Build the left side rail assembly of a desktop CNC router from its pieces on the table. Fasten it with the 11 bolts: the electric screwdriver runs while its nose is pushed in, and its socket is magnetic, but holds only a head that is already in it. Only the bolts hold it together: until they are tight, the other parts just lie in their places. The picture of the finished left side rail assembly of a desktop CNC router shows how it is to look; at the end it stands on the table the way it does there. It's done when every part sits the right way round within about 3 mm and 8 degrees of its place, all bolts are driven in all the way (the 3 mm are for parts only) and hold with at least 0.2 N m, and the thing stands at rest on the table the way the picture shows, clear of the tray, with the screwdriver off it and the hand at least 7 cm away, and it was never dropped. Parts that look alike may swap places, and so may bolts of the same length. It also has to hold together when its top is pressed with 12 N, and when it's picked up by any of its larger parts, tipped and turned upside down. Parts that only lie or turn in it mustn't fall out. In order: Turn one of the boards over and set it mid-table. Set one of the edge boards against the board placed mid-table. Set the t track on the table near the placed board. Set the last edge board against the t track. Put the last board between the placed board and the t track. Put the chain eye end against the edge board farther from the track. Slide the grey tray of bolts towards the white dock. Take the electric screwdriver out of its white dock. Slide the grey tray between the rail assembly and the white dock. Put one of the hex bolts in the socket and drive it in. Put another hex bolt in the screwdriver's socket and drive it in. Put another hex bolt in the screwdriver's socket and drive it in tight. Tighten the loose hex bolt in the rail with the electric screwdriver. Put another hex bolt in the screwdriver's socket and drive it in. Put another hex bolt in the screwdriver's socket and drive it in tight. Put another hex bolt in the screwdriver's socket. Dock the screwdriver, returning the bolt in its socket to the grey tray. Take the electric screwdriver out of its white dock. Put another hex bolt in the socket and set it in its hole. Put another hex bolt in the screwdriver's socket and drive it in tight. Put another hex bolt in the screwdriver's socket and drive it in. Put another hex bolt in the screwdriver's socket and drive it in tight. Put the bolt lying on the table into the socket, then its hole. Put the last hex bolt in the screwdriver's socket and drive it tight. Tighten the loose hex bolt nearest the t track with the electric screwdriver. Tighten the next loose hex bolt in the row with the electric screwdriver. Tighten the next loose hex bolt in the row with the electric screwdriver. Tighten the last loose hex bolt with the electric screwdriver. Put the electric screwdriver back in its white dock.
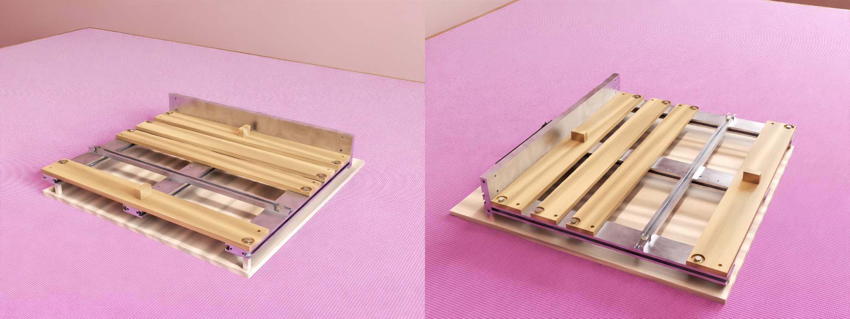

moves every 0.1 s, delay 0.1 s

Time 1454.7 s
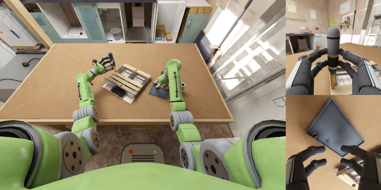C557 R534659373485597520409494460034t518475630i518525631m482525630r482475630e547620287 L436630411566498575575502434023t518519645i518480646m482480646r482519645e428619294 E500558

Li501545472r501458475
Lt500469484i501545472
Li501545472
Li501545472
Li501545472
Li501545472
Li501545472
Li501545472
Li501545472
Li501545472
Li501545472
Li501545472r501458475
Li501545472r501458475
Li501545472r501458475
Li501545472r501458475
Li501545472r501458475
Li501545472r501458475
Li501545472r501458475
Li501545472r501458475
Li501545472r501458475
Li501545472r501458475
Li501545472r501458475
Li501545472r501458475
Li501545472r501458475
Li501545472r501458475
Li501545472r501458475
Li501545472r501458475
Li501545472r501458475
Li501545472m501543474r501458475
Li501545472m501543474r501458475
Li501545472r501458475
Li501545472r501458475
Li501545472r501458475
Li501545472r501458475
Lt500470484i501545471m501543474r501458474
Li501545471m501543474r501458474
Li501545471m501543474r501458474
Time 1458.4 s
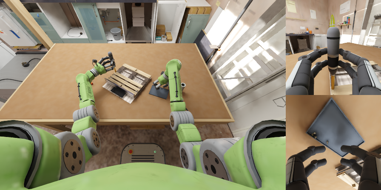C557 R534659373485597520409494460034t518475630i518525631m482525630r482475630e547620287 L436630411566498575575502434023t519519646i518480646m482480646r482519645e428619294 E500558

Li501545472m501543474r501458475
Li501545471m501543474r501458474
Li501545471m501543474r501458474
Li501545471m501543474r501458474
Li501545471m501543474r501458474
Li501545471m501543474r501458474
Li501545471m501543474r501458474
Li501545471m501543474r501458474
Li501545471m501543474r501458474
L501505498i501545471m501543474r501458474
L501501499i501545471m501543474r501458474
L501496499i501545471m501543474r501458474
L501490499i501545471m501543474r501458474
L501485499i501545471m501543474r501458474
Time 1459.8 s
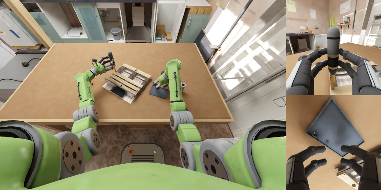C558 R534659373485597519409494460034t518475630i518525631m482525630r482475630e547620287 L436629410566499575575502434023t518519646i518480646m482480646r482519645e428618293 E500558

L501481499i501545472m501544474r501459475
L502486497i501545472m501543474r501458475
L501491497i501545471m501543474r501458474
L501496499i501545471m501543474r501458474
Li501545471m501543474r501458474
